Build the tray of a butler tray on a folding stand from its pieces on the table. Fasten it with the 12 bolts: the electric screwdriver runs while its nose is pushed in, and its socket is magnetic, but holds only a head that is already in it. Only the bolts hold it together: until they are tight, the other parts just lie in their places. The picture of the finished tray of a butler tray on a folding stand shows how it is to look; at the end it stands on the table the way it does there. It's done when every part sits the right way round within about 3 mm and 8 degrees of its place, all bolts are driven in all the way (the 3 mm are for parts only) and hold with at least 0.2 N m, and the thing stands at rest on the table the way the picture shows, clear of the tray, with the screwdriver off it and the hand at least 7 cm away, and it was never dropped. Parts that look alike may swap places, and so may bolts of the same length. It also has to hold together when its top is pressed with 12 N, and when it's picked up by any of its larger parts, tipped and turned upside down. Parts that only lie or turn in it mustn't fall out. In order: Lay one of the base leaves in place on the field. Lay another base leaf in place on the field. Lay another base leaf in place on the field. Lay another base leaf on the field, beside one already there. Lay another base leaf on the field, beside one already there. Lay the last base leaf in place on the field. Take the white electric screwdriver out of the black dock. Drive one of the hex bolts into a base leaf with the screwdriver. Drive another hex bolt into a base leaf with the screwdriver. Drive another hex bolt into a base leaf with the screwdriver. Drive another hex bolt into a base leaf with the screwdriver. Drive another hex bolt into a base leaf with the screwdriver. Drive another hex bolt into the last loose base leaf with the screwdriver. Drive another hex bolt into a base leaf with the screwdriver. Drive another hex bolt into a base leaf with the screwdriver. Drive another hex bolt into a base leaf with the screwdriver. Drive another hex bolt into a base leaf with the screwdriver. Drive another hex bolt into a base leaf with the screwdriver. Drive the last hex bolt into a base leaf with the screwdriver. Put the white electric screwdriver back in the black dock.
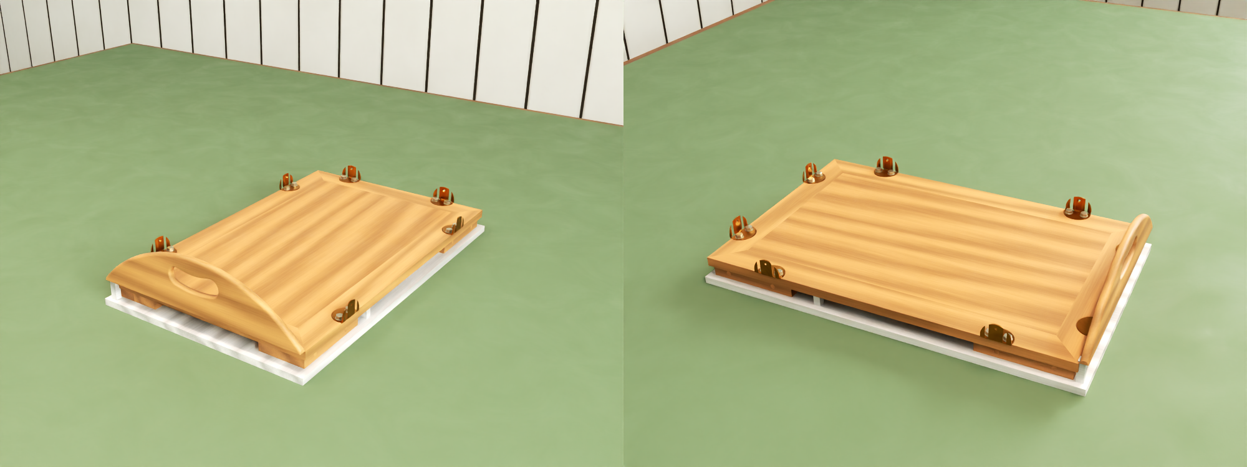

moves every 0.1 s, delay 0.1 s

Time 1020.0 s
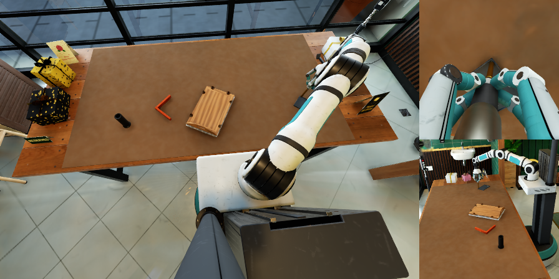C568 R653680407490600499577507436020t500478643i517494641m510512640r490513641l482493643e598588332

R505492492506499505500t499520488
R510497485511498510500t499520488
R513501481515499513500t499520488
R513503481516499513500t499520488
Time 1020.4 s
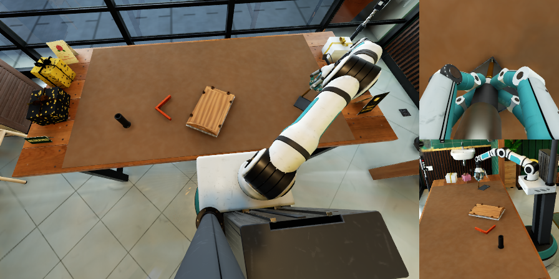C568 R657679403477597513575526440020t500478643i517494641m510512640r490513641l482493643e603585325

R511505480517500512500t499520488
R510507478518501511500t499520488
R508508476519502510500t499520488
R506510476520504509500t499520488
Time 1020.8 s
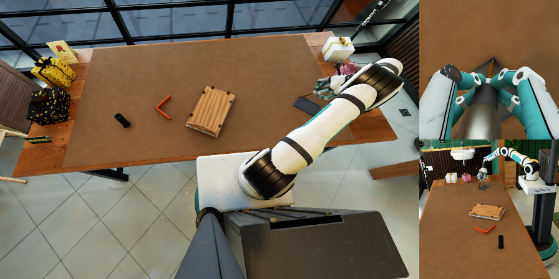C568 R661682394462585538568553450020t500478643i517494641m510512640r490513641l482493643e611584316

R503510477519506507500t499520488
R500510478518506506500t499520488
R498511480518507505500t499520488
R496511481517509504500t499520488
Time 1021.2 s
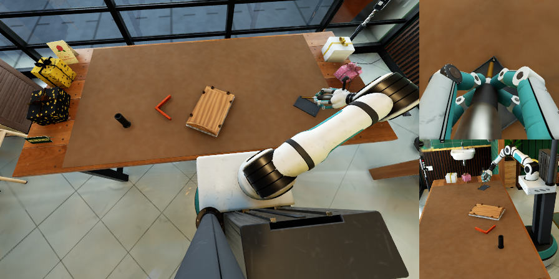C568 R661687386460566564558572462020t500478643i517494641m510512640r490513641l482493643e616583307

R494510483515510502500t499520488
R491509484514511500500t499520488
R488509486512512498500t499520488
R486507488510512497500t499520488
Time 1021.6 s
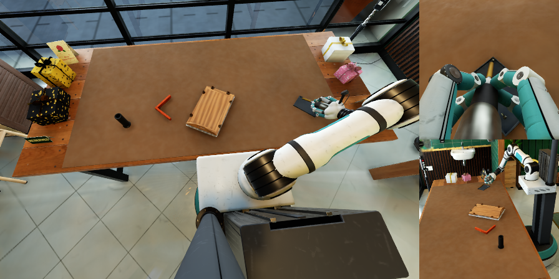C568 R658692381472550582552579469020t500478643i517494641m510512640r490513641l482493643e618580302

R491503492506507498500t499520488m489485487
Rt499520488
R499499500t499520488
Rt499520488
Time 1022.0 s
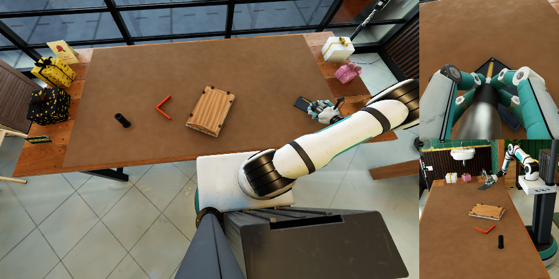C568 R657693379479546586552580470020t500478643i516494641m509512640r489513641l481493643e618579301

Rt499520488
Rt499520488
Rt499519488
Rt499519488
Rt499520488
Rt499520488
Rt499520488
Rt499519488
Rt499519488
Rt499520488
Rt499520488
Rt499520488
Rt499519488
Rt499519488
Rt499519488
Rt499520488r512483486
Rt499520488
Rt499519488
Rt499519488
Rt499519488
Rt499519488
Rt499519488
Rt499519488
Rt499519488
Rt499519488
Rt499519488
Rt499519488
Rt499519488
Rt499519488
Rt499519488
R503499502500496499500t499519488
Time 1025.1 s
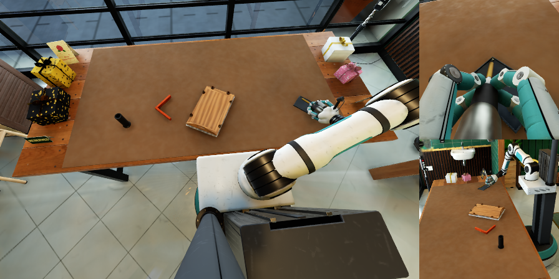C568 R656693379478546586552580470020t500478643i516494641m509512640r490513641l482493643e618579301

R508501507500490498500t499519488
R512501509500487497500t499519488r511482486
R512501509501487497500t499519488
R507500507501490498500t499519488
